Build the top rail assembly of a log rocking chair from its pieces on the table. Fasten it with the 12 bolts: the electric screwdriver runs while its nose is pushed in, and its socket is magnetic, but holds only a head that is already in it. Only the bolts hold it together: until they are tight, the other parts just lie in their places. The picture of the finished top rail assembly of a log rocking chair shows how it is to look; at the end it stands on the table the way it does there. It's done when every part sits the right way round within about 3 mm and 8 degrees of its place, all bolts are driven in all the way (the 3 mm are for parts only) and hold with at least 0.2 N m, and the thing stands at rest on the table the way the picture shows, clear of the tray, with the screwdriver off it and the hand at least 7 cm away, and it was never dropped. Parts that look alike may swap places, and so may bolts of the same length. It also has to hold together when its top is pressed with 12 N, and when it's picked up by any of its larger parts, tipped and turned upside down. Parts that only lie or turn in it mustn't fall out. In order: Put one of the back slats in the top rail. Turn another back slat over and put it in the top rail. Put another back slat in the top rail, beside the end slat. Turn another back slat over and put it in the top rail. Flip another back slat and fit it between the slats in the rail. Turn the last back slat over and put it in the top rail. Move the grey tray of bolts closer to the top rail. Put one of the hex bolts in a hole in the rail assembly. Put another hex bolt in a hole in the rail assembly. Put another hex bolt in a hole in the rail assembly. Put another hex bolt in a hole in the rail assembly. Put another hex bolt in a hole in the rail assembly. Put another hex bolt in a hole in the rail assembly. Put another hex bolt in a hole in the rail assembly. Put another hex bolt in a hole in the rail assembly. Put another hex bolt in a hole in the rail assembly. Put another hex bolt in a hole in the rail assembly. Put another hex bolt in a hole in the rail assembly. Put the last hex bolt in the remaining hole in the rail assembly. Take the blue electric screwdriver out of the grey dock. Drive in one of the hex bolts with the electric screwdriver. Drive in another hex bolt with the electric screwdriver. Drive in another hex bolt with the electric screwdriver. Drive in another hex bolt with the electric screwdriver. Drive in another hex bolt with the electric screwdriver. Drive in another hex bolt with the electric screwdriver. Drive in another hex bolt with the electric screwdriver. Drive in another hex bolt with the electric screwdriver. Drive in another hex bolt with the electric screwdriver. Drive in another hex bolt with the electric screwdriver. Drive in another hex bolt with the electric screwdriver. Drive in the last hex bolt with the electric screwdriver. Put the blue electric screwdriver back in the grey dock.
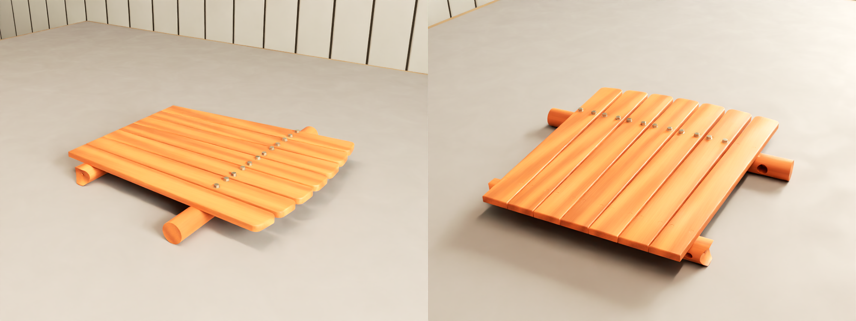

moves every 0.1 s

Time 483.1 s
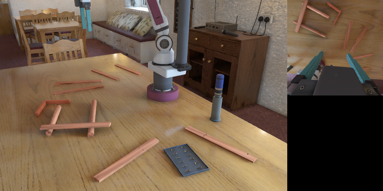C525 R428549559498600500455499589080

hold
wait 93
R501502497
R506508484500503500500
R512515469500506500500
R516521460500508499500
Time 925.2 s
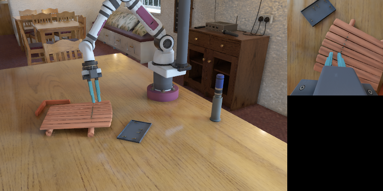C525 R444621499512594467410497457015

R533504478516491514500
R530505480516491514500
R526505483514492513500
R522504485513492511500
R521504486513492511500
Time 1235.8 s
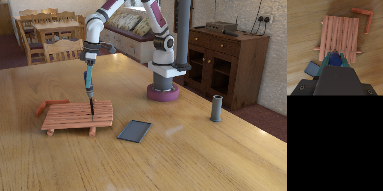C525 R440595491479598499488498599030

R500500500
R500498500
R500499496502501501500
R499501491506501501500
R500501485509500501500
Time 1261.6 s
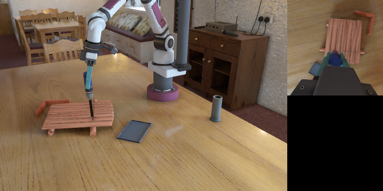C525 R442593483477597501489497599030

hold
hold
R500507500
hold
hold
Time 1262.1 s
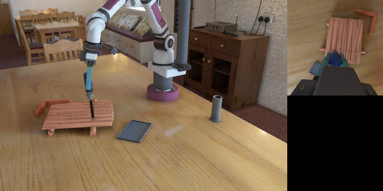C525 R442594483478597499489498599030

hold
R500505500
hold
R501505500
hold
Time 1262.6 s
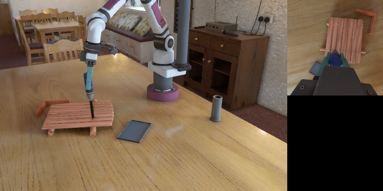C525 R442594483477597499489498599030

hold
R500505499
hold
R501505500
R501506500
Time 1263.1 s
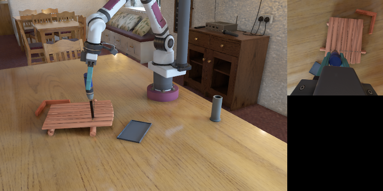C525 R442594483477597499489498599030

hold
hold
hold
hold
R500505499
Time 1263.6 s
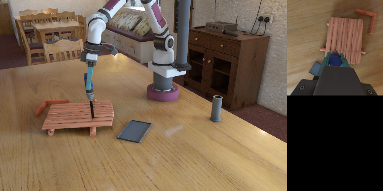C525 R442594483477597499489498599030

hold
R500505499
hold
R500505500
R500506500
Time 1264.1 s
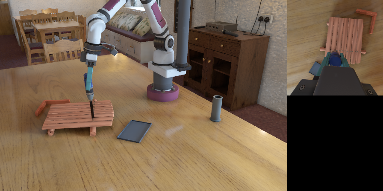C525 R442594483478597499489498599030

hold
R500506499
hold
hold
R500506500
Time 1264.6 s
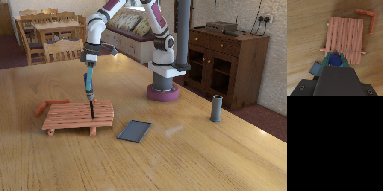C525 R442595483478597499489498599030

hold
R500507499
hold
R500506499
hold
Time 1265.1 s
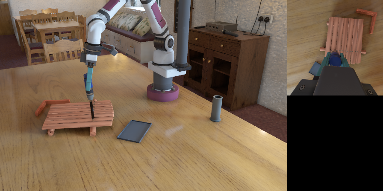C525 R442595483478597499489498599030

R500506500
hold
hold
hold
hold
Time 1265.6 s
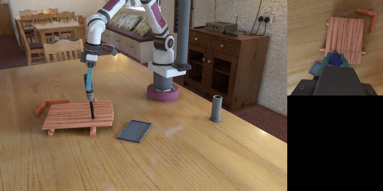C525 R442595483478597499489498599030

hold
R500505499
hold
hold
hold
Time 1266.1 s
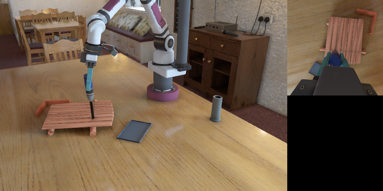C525 R442595483478597499489498599030

hold
hold
hold
hold
hold
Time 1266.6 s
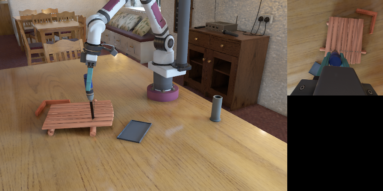C525 R442595483478597499489498599030

hold
hold
hold
hold
hold
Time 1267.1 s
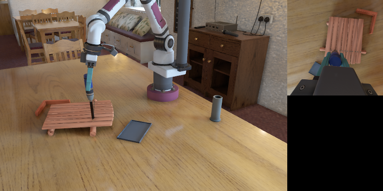C525 R442595483478597499489498599030

hold
hold
hold
hold
R500503499
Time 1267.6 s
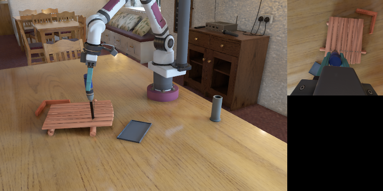C525 R442595483478597499489498599030

R500501499
R500499499
R500499498500500500500
R500501492504500500500
R500502486508500501500
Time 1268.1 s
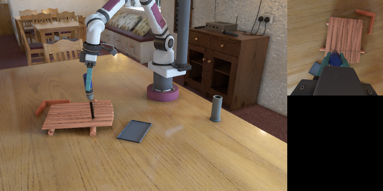C525 R442594481478597506489492599030

R501503481511499502500
R501504479512499502500
R500504479511499503500
R500505481510499503500
R499504483508499502500
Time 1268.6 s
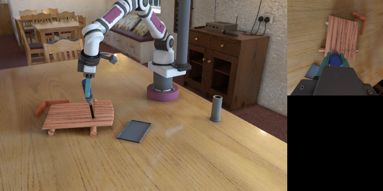C525 R443595471475592531489466593030

R499503485506499502500
R500503488504499503500
R500503490504500502500
R500503492503500501500
R501502495502500501500
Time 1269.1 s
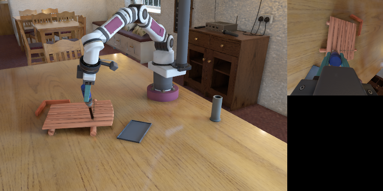C525 R443596465473587540490456589030

R500499498
R499496500498500500500
R499492503496500499500
R499490506495500499500
R499491510493500499500
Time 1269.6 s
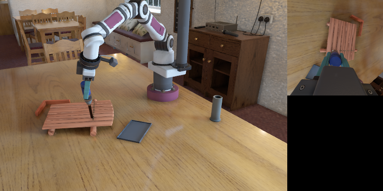C525 R443593467473590534490462592030

R499493513490500499500
R498494514488500498500
R498495515488500498500
R498495517487500498500
R497495518486500498500
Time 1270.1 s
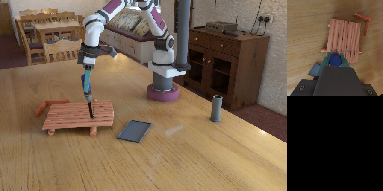C525 R441591476476596512488485598030

R496496519486500498500
R497497517488500498500
R498498510494501499500
hold
R500500500500500500500
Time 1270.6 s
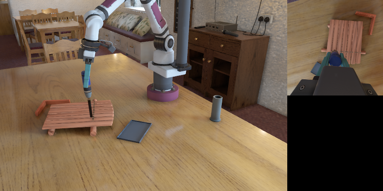C525 R440591482478597499489499599030

hold
R500499500
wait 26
R501499499
R503499497
R503498496
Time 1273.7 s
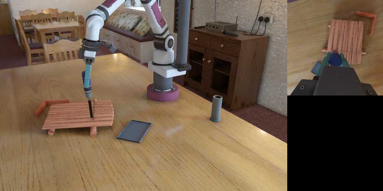C525 R441591481478597498489499599030

R503498495
R503499495
R503500495
R502501497
R501502499
